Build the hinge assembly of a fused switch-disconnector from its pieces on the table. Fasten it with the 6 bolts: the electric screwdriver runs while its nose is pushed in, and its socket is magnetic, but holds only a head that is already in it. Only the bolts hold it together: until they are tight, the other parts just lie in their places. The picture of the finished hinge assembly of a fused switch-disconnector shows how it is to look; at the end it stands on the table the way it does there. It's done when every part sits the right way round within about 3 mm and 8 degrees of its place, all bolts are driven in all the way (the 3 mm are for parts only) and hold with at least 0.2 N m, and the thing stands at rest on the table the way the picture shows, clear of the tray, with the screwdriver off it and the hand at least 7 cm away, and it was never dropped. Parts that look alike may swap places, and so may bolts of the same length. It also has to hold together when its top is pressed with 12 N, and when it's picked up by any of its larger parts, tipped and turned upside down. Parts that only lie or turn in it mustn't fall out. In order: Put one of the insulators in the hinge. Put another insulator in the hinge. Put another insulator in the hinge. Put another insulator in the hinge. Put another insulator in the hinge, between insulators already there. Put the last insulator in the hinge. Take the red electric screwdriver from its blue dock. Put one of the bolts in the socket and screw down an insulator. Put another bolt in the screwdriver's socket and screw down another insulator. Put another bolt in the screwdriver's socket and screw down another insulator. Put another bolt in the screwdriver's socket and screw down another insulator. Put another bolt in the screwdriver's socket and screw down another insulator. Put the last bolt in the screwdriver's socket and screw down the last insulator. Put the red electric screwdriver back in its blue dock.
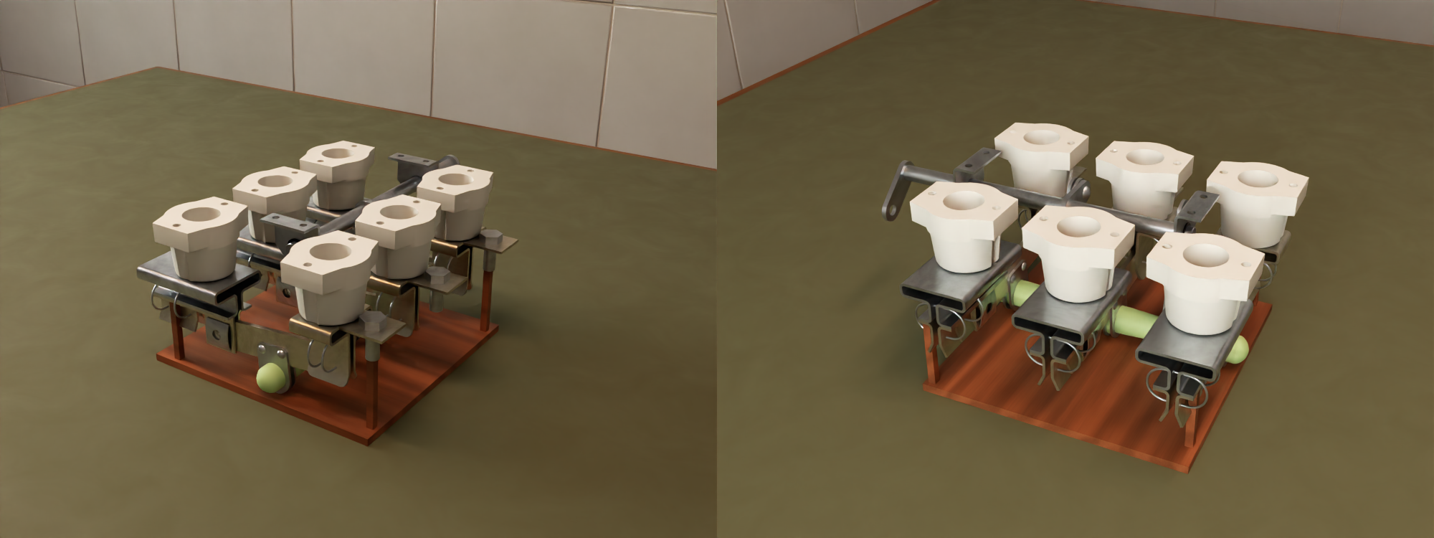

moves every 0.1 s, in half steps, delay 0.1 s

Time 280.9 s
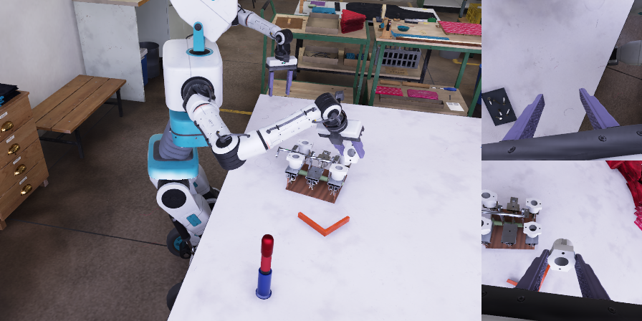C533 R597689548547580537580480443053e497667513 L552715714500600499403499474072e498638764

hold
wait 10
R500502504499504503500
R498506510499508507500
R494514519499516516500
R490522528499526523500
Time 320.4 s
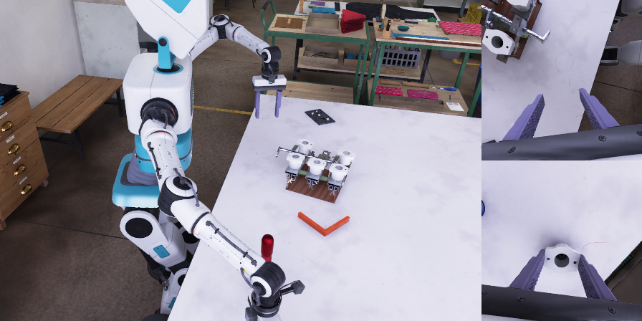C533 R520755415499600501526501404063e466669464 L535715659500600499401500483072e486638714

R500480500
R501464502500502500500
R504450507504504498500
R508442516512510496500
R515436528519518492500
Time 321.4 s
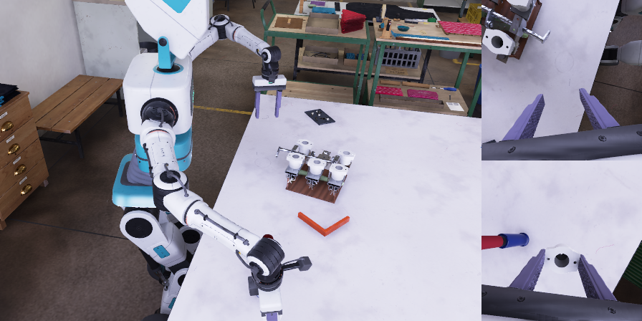C533 R526728429515594530499530405063e463663463 L535715659500600499401500483072e486638714

R528428562543532495500
R530426561546532496500
R529426559546530498500
R529426559547528500500
R527424560547526503500
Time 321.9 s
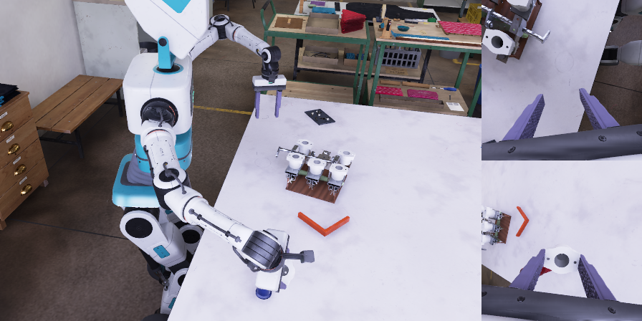C533 R534708446531575558474566429063e464662463 L535715659500600499401500483072e486638714

R526422561548524504500
R525426557548520506500
R523432549546518505500
R519444540539514505500
R511460526526510502500
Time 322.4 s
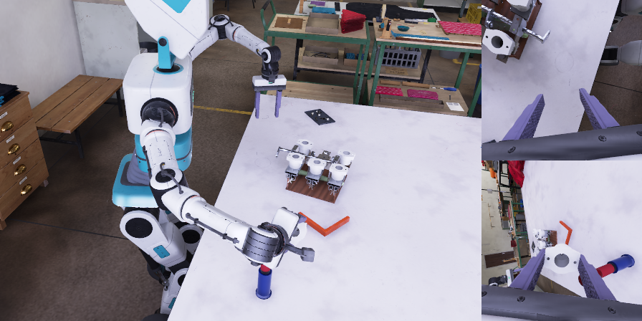C533 R541688461542548578459586469063e460663462 L535715659500600499401500483072e486638714

R507476517514504501500
R504490507507502501500
hold
hold
hold
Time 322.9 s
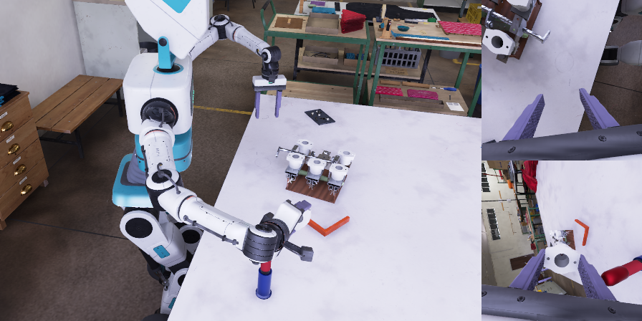C533 R542684464544540581458588479063e459663462 L535715659500600499401500483072e486638714

hold
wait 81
R500500509
R501500520
R499500537
R499500555
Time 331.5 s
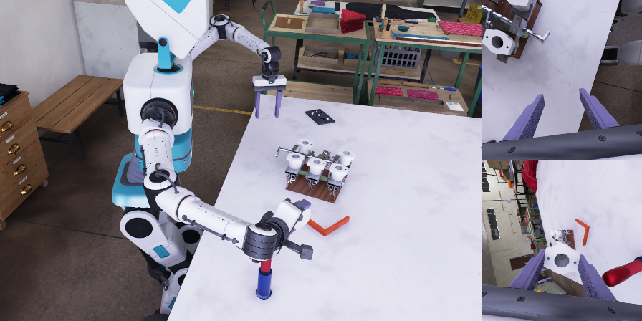C533 R542684467544540581458588479063e455662461 L535715659500600499401500483072e486638714

R497498572
R496498583
R497500581
R498500569
R499498550
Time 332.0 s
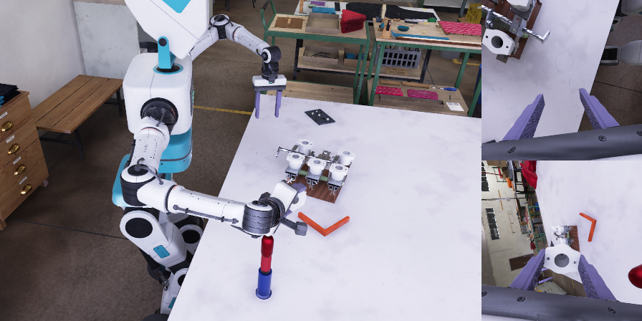C533 R542684487544540580457588479063e442657460 L535715659500600499401500483072e486638714

R499498532
R498498517
R498500505
hold
hold
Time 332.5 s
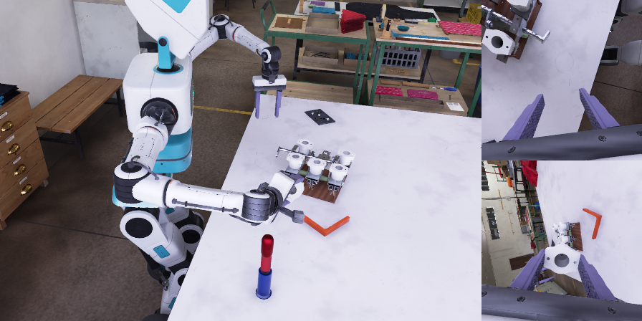C533 R541684493544540580458588479063e441656460 L535715659500600499401500483072e486638714

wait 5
B500500501
R505498504 L497500504 B500500506
R511498512500496500500 L493500513500496500500 B500500514
R518500522500494500500 L489500522500494500500 B500500523
R524500528500494500500 L486500525500494500500 B500500531
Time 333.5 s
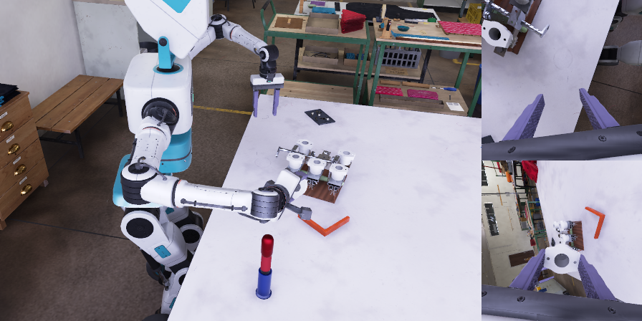C533 R548684500538540583459588477063e449658461 L531715665500600499403500477072e479639718

R523500531500494500500 L484500525500494500500 B500500538
R520498530500494500500 L483500523500494500500 B500500544
R519498528500494500500 L484500522500494500500 B500500550
R517500527500496500500 L483500520500494500500 B500500557
R514500527500496500500 L483502518500494500500 B500500563
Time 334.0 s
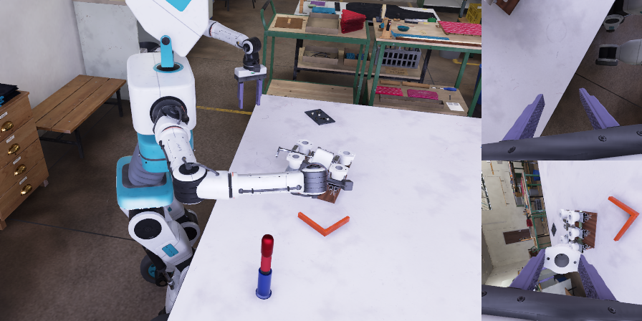C533 R567684532518540590465588467063e481661469 L512715688500600499411500455072e450640729

R510498528500496500500 L482500517500494500500 B500500567
R509500525499496498500 L482500514500494500500 B500500571
R507500521501496497500 L485500510501496502500 B500500575
R506498520502496499500 L487500509501496502500 B500500578
R505500518500498500500 L488500507 B500500581
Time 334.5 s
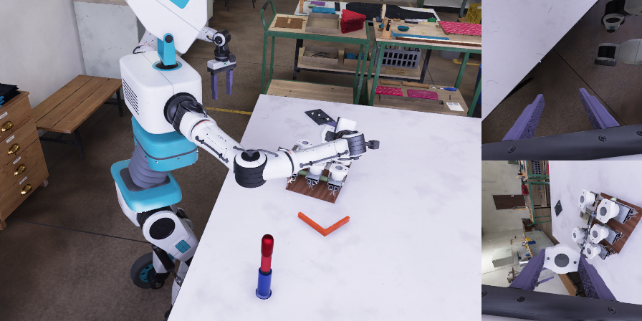C533 R581684580488540591478588458063e519663493 L479715710500600500430500429072e407642731

R500500513500498500500 L489500506500498500500 B500500582
R498498510 L492498502 B500500582
R500498504500500500500 B500500582
L500500500 B500500581
R499500498 B500500579
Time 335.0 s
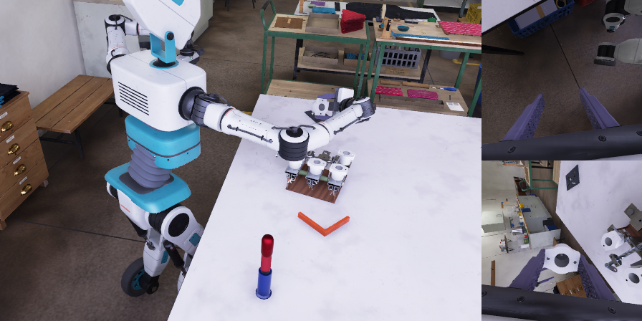C533 R579684630460540582492588453063e548664528 L439715720500600500456500410072e365642717

R501500493 L504500500 B500500577
R503500489500502500500 L508500498 B500500574
R504500486500504500500 L511500499500502500500 B500500569
R505500484500504500500 L514500501500504500500 B500500564
R509500479500504500500 L517500502500504500500 B500500560
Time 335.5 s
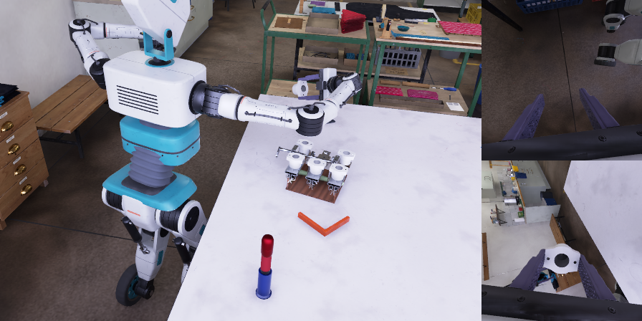C533 R565684668440540569505588453063e561663561 L408715720501600500481500402072e337642697

R512500480500504500500 L519500501500504500500 B500500554
R513500477500504500500 L520500503500504500500 B500500547
R514500475500506500500 L522500504500506500500 B500500541
R517500473500506500500 L525500505500506500500 B500500534
R519498472500506500500 L526498507500506500500 B500500526
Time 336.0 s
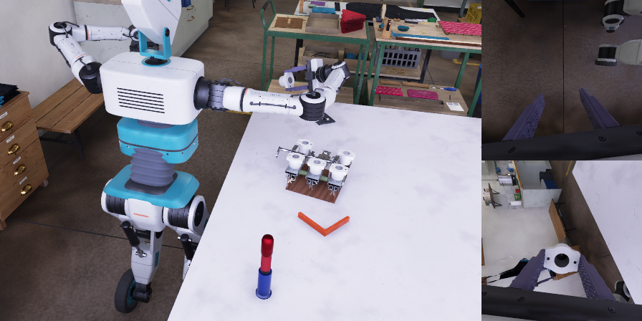C533 R555684685432541561511588453063e565661578 L393715716501600500494500400072e326641684

R520498469501506502500 L527498508500506500500e526486516 B500500518
R522500468501506502500 L529500507500508500500 B500500510
R522500468500506500500e492492468 L529500507500508500500 B502500503
R519500472500506500500 L526500507500506500500 B508500500
R512500480500504500500 L519500506500504500500 B518500500
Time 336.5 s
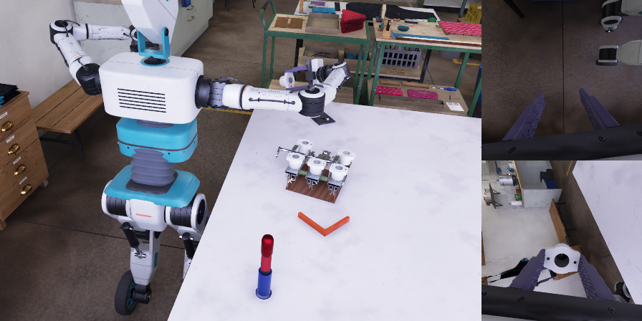C533 R558684682434540563509588454063e564657576 L396715718501600499491500400072e330639686

R507502492 L511502503 B529500500
B539500500
R501500502 L502502504 B547500500
B554500500
R503500501500502500500 B559500500
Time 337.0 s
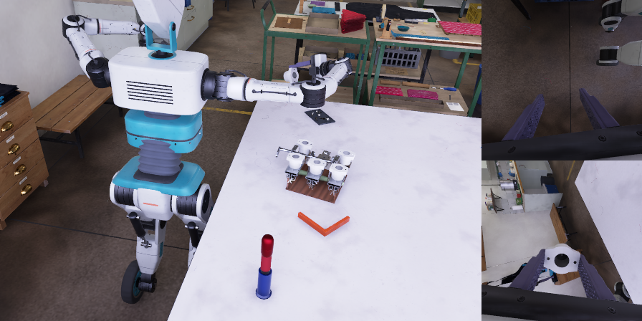C533 R564684702434540563509588453063e568657597 L403715740501600500490500400072e336639708

B563500500
L500500500 B566500500
B567500500
R498500501 B565500500
B561500500
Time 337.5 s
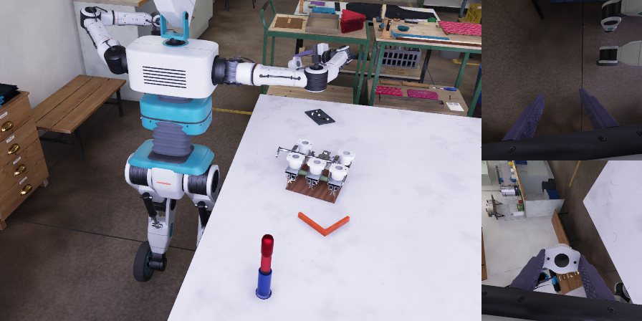C533 R572684737434540564509588453063e576657631 L411715775501600499490499400072e344639743

B557500500
B551500500
B543500500
B534500500
B524500500
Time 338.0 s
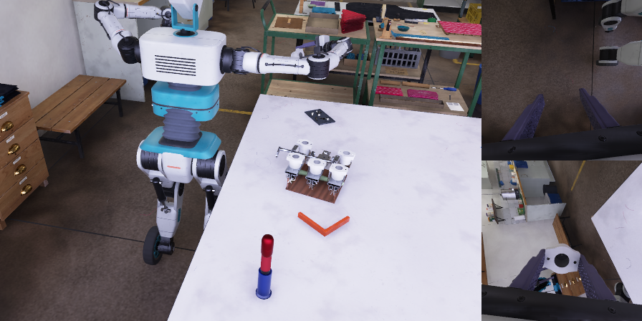C533 R578684763434540564509588453063e582657657 L417715801501600499490499400072e350639769

B513500500
hold
R501498493 L502498499 B500500495
R505498488500502500500 L509498500502504499500 B501500488
R512500480500504500500 L518500504500506500500 B502500481
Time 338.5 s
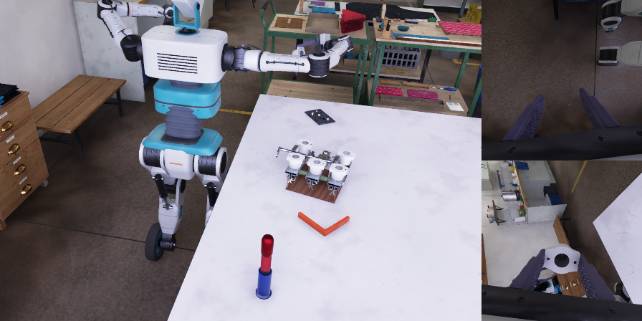C533 R580684763436540565508588453063e582656657 L420715805501600500487500401072e352639774

R516502475500506500500 L523502506501506502500 B503500475
R516500471500506500500 L525500505500504500500 B503500468
R514500470500506500500 L526500502500506500500 B503500462
R512500471500506500500 L524500503500506500500 B504500456
R512500471500504500500 L523500501500506500500 B504500450
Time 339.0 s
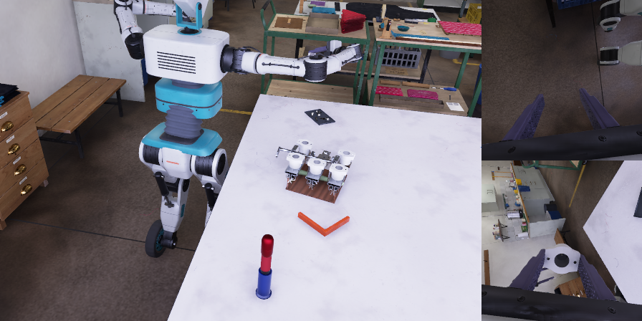C533 R593684739449541576499588452063e574653635 L443715809500600499469499405072e372638789

R510498472500504500500 L525500500500506500500 B504500444
R508500473501504502500 L524500499502504499500 B505500439
R507500474500504500500 L521498498502504499500 B505500435
R504500478500504500500 L518500500500504500500 B505500431
R502500478500504500500 L516500496500504500500e515492499 B506499428
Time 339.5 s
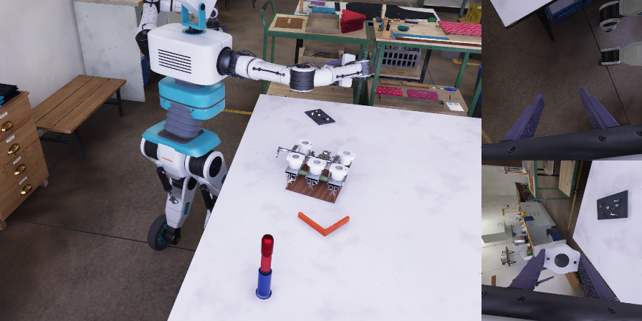C533 R603684698472540587486588455063e555651605 L479715808500600499444499417072e405638807

R500500479500504500500e487504489 L515500494500504500500 B506499424
R501500484 L513500495500504500500 B506500421
R499498485500502500500 L511500494 B506500419
R498498488500502500500 L507498496501502497500 B507499418
R498500492500502500500 L505500497 B507499417
